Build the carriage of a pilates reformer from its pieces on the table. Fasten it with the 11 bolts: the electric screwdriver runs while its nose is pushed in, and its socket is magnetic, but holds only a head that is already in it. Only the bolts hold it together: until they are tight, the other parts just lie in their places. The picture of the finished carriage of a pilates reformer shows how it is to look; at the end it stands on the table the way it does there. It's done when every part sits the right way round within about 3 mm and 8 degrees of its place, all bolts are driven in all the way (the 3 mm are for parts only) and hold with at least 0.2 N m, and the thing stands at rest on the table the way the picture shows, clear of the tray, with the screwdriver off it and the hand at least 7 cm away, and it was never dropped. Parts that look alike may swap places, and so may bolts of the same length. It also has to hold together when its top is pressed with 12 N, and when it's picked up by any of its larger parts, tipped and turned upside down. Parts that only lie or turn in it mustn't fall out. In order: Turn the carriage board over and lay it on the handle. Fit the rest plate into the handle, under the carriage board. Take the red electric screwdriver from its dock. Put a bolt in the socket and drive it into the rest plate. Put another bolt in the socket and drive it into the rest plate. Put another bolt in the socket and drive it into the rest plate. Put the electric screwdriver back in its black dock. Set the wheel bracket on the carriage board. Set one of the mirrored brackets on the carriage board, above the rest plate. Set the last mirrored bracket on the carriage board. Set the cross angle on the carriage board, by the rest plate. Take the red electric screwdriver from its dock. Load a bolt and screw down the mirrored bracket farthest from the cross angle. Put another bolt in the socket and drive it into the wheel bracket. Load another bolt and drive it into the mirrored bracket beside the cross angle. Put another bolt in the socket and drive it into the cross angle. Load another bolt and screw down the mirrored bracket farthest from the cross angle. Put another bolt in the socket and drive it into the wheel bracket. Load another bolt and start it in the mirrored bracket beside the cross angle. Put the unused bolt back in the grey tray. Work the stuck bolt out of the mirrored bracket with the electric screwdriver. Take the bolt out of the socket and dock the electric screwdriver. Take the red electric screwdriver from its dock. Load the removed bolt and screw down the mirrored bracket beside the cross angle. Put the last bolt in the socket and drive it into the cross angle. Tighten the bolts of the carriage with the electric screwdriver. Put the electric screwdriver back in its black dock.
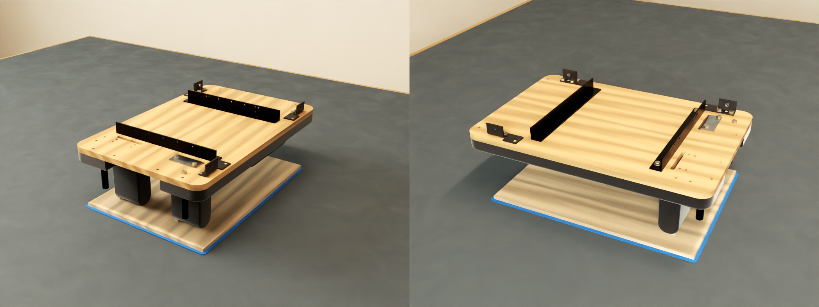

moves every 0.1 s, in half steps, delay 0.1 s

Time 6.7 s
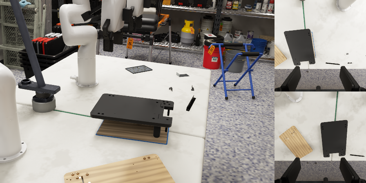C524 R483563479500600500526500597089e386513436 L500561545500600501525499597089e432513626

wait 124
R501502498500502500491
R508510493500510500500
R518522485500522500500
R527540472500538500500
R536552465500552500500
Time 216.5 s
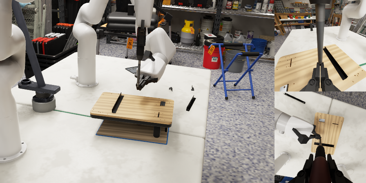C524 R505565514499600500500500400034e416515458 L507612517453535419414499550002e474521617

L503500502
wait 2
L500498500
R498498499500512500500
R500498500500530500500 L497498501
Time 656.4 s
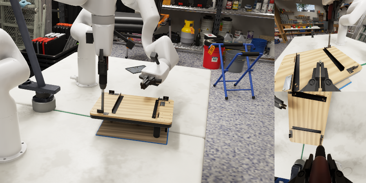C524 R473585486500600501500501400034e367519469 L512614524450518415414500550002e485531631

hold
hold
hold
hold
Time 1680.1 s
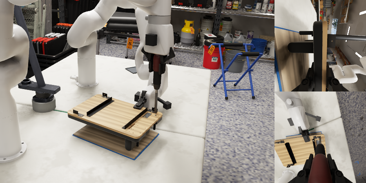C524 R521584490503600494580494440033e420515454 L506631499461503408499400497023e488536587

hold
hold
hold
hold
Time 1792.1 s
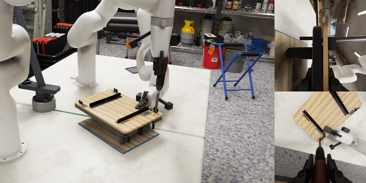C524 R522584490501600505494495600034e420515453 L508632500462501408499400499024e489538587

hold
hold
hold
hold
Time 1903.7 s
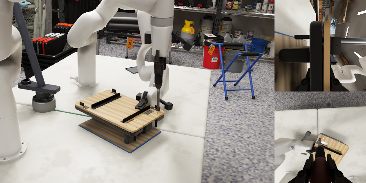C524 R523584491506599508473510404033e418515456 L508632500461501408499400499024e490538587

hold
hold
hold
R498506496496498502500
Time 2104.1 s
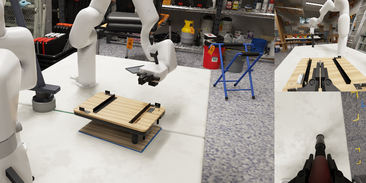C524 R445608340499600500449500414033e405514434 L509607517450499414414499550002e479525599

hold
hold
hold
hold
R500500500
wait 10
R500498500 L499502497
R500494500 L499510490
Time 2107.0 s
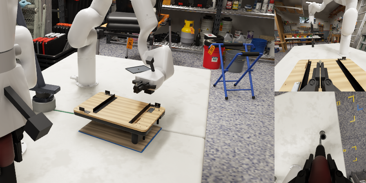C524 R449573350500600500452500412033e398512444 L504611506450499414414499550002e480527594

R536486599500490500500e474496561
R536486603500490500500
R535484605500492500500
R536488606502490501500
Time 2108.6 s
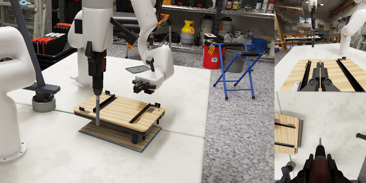C524 R476564434499600500477500403033e379516473 L504611506450499414414499550002e480527594

R537488601500490500500
R535488600502490501500e513496498
R537486601502490501500
R538486600500490500500
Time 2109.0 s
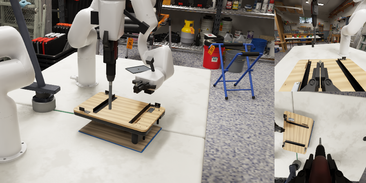C524 R485561459499600500485500401033e381515472 L504611506450499414414499550002e480527594

R537488601501490498500
R538488602501490498500
R540486603501490498500
R539488605500490500500
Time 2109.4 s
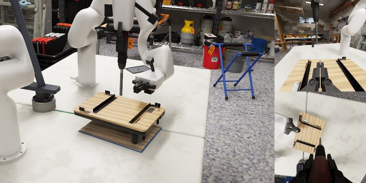C524 R491559478499600500491500400033e389513467 L505611506450499414414499550002e480527594

R535486600500490500500
R530490589502492501500
R524492571503494499500
R518496554501496498500
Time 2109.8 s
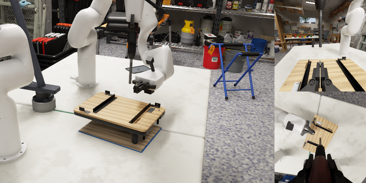C524 R498557499499600500498500400033e402512460 L504611506450499414414499550002e480527594

R512496539501496498500
R508498518
hold
hold
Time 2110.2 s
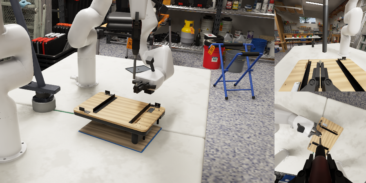C524 R500557504500600500500500400033e407512457 L504611506450499414414499550002e480527594

hold
hold
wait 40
L497498501
L496494500
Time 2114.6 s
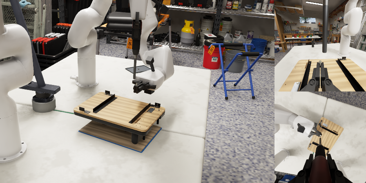C524 R500557504500600500500500400033e407512457 L504611506450499414414499550002e480527594

L493488501
L492484502
L490484501
L492486502
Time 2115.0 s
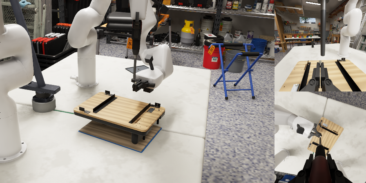C524 R500557504500600500500500400033e407512457 L503609507450499414414499550002e477525594

L495488501
L499490502
L500494500
hold
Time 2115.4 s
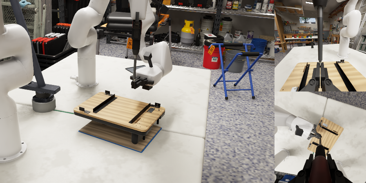C524 R500557504500600500500500400033e407512457 L502606507450499414414499550002e476524595

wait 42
L500498500
L498498499
hold
L497498498
L497498498
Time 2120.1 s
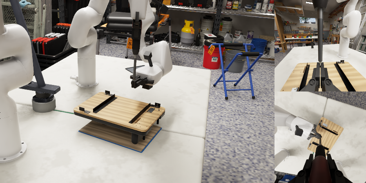C524 R500557504499600500500500400033e407512457 L502606507450500414414499550002e476524595

hold
R500500500 L498500499
hold
R500500500500502500500 L500498500
R500500500500516500500
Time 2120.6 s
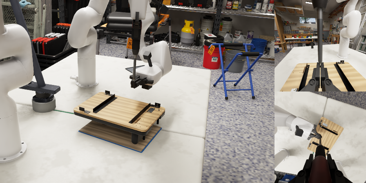C524 R500557504499600500498500400033e407512457 L502606506450500414414499550002e475523595

R502500501500532500500
R502500501500542500500
R502498501500546500500
R503498499500548500500
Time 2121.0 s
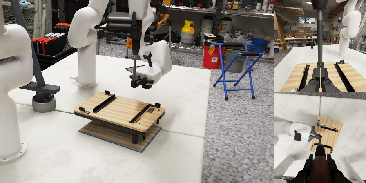C524 R500557505499600500468500405033e408512457 L502606506450499414414499550001e475523595

R503498499500548500500
R501498498500548500500
R500498500498546499500
R501498503498546499500
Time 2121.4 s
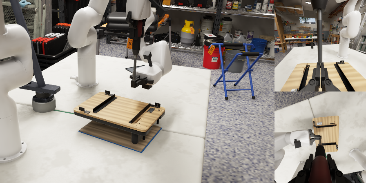C524 R500557505499600501440500420033e408513457 L502606506450499414414499550001e475523595

R502498501498546499500
R503498499500546500500
R501498498501542498500
R501498498501538498500
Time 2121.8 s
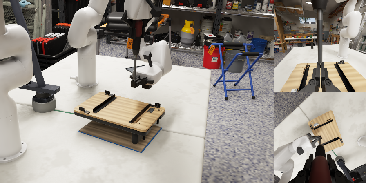C524 R500557505499600501417500444033e409513457 L502606506450499414414499550002e475523595

R500498500498534499500 L500498500
R500498500498522499500
hold
R500498500
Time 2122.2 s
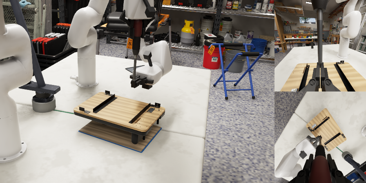C524 R500557505500600500409500458033e408513457 L502606506450499414414499550001e475523595

hold
hold
hold
hold
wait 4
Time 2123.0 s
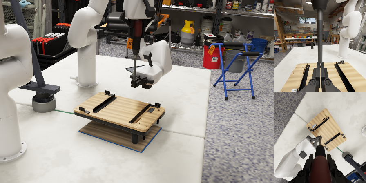C524 R500557505499600501409500458033e408513457 L502606506450499414414499550001e475523595

hold
hold
hold
hold
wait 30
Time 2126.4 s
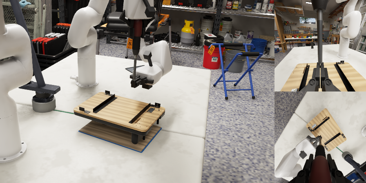C524 R500557505499600501409500458033e408513457 L502606506450499414414499550002e475523595

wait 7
L500500500500500500514
L500500500500500500503
hold
hold
L502500504
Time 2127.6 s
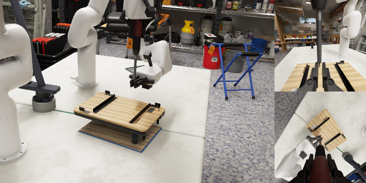C524 R501557505500600500409500458033e408513457 L502606506450499414414499550008e475523595

L507500511
L514500524
L520498537
R503500499502498501500 L522500550501498498500
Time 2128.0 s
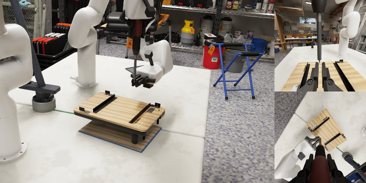C524 R500557505500600500409500458033e408513457 L504606511450499413413499550008e476523597

R512506500500488500500 L525504565505496496500
R523512497500474500500 L520510578510494494500
R533520498500456500500e542508475 L517512588516488493500
R544526495500442500500 L511516594521486491500
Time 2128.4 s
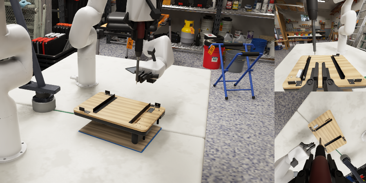C524 R506561505500600500422500437033e413513454 L508608529456509411410499544008e472520602

R553536491500430500500 L506518602526482487500
R560538492500424500500 L503518608529482486500
R560540495500422500500 L502520605529480489500
R559538494501424498500 L503522603531480490500
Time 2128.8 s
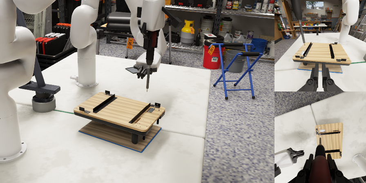C524 R517568503499600500460499408033e428519449 L509611549469528409405499532008e457514609

R549540491501436498500e550528478 L502522602531482490500
R535538495500450500500 L504522606531482490500
R524536495500468500500 L503522608532480493500
R514528499501482498500 L504522606532480495500
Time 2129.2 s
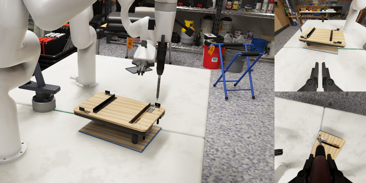C524 R525576501499600500497500400033e436524445 L509616571484549414402500518008e442511614

R507520499 L506520607532482495500
R502514501500498500500 L505520609532482495500
L505522609533480498500
L503522608532480500500
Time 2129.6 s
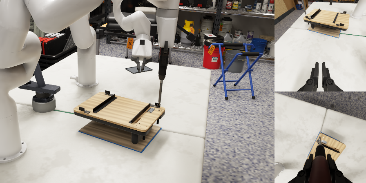C524 R526580502500600500500500400033e437524445 L509620594497567426400499503008e431512614

L503522608532480500500
L502520609534480501500
L502520614533480503500
L500520613532482504500
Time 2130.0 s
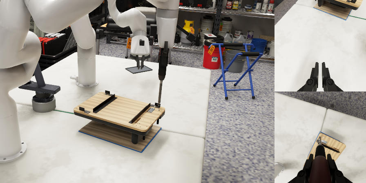C524 R526580502500600500500500400033e437524445 L509624617506582443401499488008e427512613

L499520610532482504500
L499520610534480505500
L499520610534480508500
L500520608534480510500
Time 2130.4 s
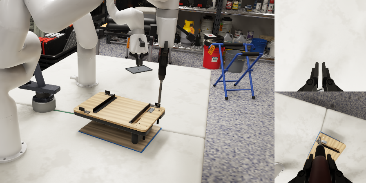C524 R526580502500600500500500400033e437524445 L507629640509593464403499474008e429512613

L502518609532480509500
L502518609532480509500
L505520613533480512500
L506522607530480512500
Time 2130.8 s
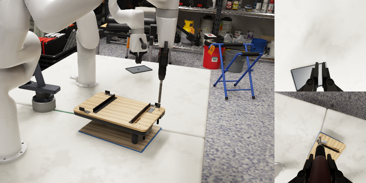C524 R526580502500600500500500400033e437524445 L507633665504599488409499458008e438511616

L502526593525484512500
L499530578522486510500
L500534553515490506500
L499532534510494503500
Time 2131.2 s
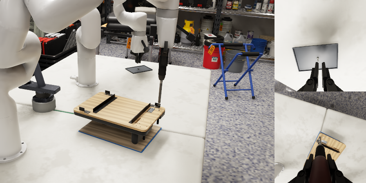C524 R526580502500600500500500400033e437524445 L507638679499600500413499450008e449513621

L500526516
L501518505
L503510499502500501500
L501504498502500501500
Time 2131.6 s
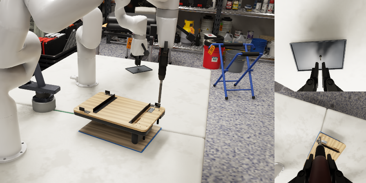C524 R526580502500600500500500400033e437524445 L506643681498600502414499449008e453514623

hold
hold
hold
hold
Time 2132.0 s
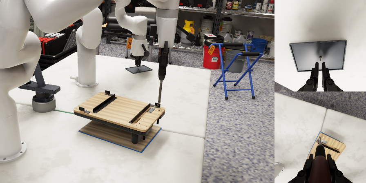C524 R526580502500600500500500400033e437524445 L507642681498600503414499450008e453514623

hold
hold
hold
hold
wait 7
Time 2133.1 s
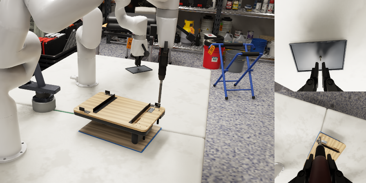C524 R526580502500600500500500400033e437524445 L507642681498600503414499450008e453514623

hold
hold
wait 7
R500500500
R498502499
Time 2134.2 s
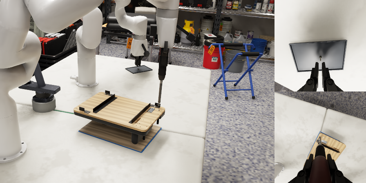C524 R526580502500600500500500400033e437524445 L507642681498600503414499450008e453514623

R498504499
R498504499
R497504501
R498506499
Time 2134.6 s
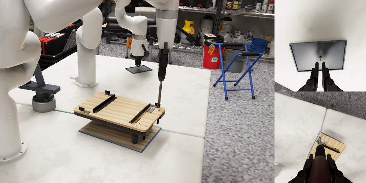C524 R526581501500600500500500400033e436524444 L507642681498600503414499450008e453514623

R500508500
R500508500
R500508500
R501506498
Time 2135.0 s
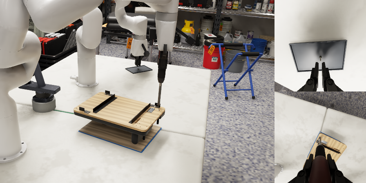C524 R526583501500600500500500400033e436524444 L507642681498600503414499450008e453514623

R500506500
hold
R500498500
hold
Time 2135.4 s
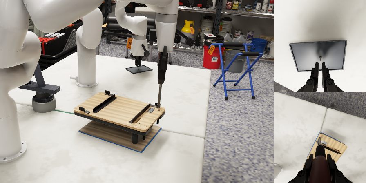C524 R526584501500600500500500400033e436524444 L507642681498600503414499450008e453514623

hold
hold
hold
hold
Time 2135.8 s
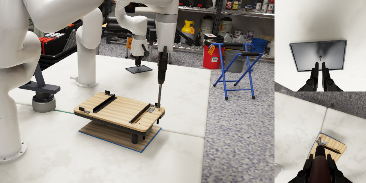C524 R526584501500600500500500400033e436524444 L507642681498600503414499450008e453514623

hold
hold
hold
hold
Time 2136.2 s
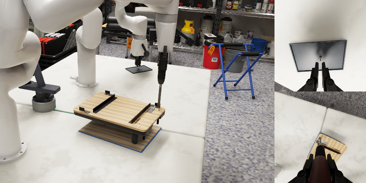C524 R526584501500600500500500400033e436524444 L507642681498600503414499450008e453514623

hold
hold
hold
hold
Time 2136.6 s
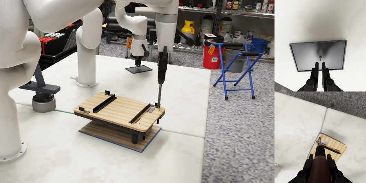C524 R526584501500600500500500400033e436524444 L507642681498600503414499450008e453514623

hold
hold
hold
hold
